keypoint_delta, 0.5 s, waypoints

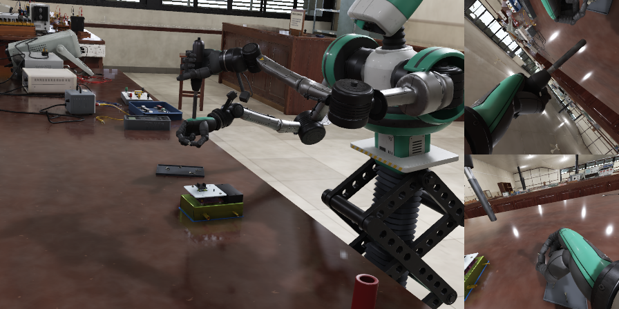R -96 444 1707, -12 62 -78, -98 -20 -1, 0, tips 18 40 106, 19 54 107, 7 44 67, -10 42 60, -21 40 54. L -142 209 1618, -95 10 -29, 26 -21 -94, 0, tips 36 -63 103, 20 -36 70, 5 -35 70, -9 -30 67, -21 -28 65. Base. Camera 540, 2 26 97, 100 -8 0

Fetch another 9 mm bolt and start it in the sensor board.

R503514501502435461502436463t500501499i500498499m500500500r500499500l500501500 L500499500501501500501501500t499498499i501492486m499490486r499490484l499488482 B500500500
